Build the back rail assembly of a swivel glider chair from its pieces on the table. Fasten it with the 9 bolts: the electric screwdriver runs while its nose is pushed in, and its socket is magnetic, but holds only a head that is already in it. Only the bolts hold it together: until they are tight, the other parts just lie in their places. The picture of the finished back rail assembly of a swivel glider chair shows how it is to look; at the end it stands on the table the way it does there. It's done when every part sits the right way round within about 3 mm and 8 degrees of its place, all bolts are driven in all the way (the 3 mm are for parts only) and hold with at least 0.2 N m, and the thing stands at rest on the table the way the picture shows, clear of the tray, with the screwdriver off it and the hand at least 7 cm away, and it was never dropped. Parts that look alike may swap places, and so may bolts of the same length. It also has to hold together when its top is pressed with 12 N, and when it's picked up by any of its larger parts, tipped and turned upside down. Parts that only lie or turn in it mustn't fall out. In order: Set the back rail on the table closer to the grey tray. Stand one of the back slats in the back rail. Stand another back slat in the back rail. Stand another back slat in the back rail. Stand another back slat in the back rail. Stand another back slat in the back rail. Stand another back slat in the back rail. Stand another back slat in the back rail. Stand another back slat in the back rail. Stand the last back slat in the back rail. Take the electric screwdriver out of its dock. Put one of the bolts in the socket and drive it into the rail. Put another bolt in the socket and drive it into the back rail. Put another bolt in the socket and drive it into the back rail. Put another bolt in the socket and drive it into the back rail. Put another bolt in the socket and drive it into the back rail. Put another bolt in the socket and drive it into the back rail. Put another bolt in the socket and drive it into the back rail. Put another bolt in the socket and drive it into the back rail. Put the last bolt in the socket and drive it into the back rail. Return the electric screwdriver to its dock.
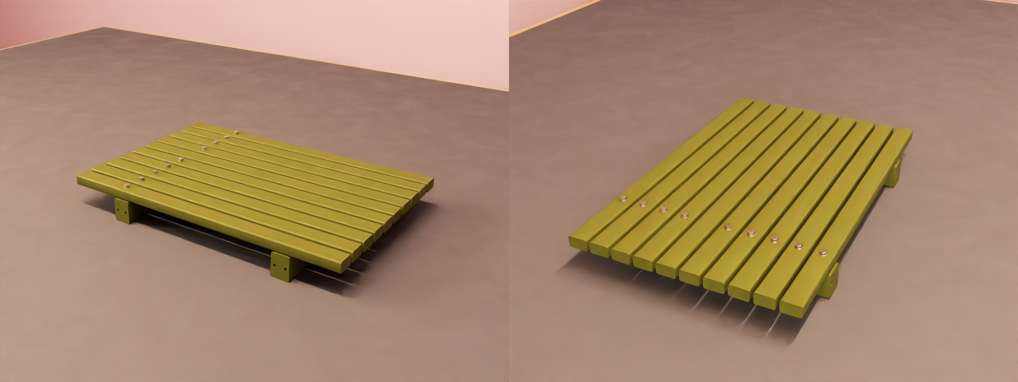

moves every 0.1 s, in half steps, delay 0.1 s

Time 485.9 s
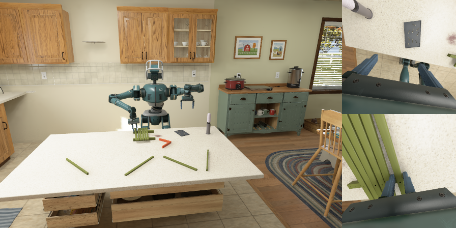C516 R414686754516599503402517486023e350614800 L545635778500600500401500486110e584593840

R497494499505500467500
R499494498504500474500
R506498499
R512502501
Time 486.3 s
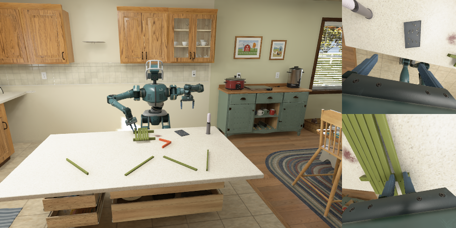C516 R414685753534594505407534487023e345617804 L545635778500600500401500486110e584593840

R513502500500500500500
R512502501
R510500502
R508500503
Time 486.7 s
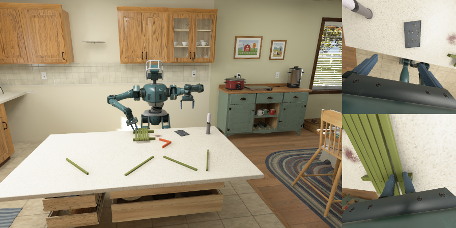C516 R417686754534594505407534487023e346617803 L545635778500600500401500486110e584593840

R505500502
hold
hold
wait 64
R497492499
